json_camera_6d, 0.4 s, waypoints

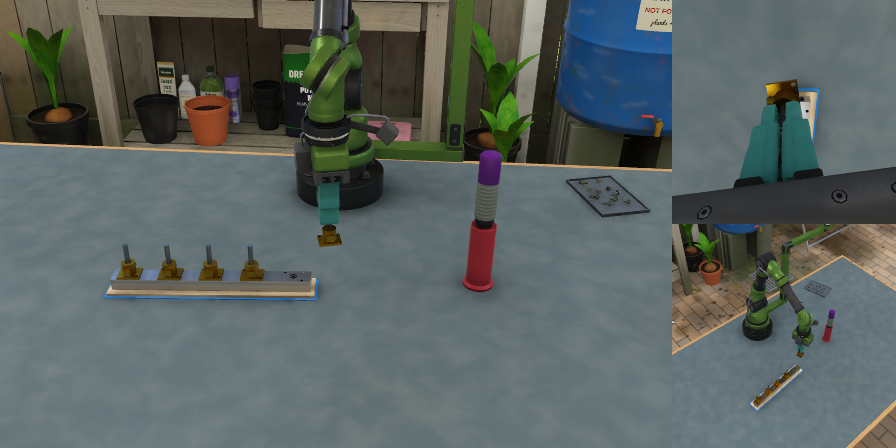R -12 -16 1117, 1 86 51, 17 50 -85, 6. Camera 668, -1 -87 -50
{"arm": {"position": [-0.012, -0.016, 1.117], "rotation": [0.986, -0.096, 0.137, 0.167, 0.504, -0.848], "gripper": 0.006}}

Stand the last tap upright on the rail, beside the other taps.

{"arm": {"position": [-0.063, 0.018, 1.120], "rotation": [1.000, -0.006, -0.010, -0.006, 0.508, -0.862], "gripper": 0.000}}
